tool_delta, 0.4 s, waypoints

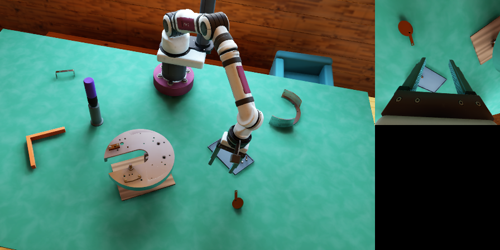R 180 958 618, -18 98 -2, -94 -17 30, 60. Camera 1042, 6 77 63, 100 -7 0

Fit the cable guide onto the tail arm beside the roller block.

R493417530501507482500
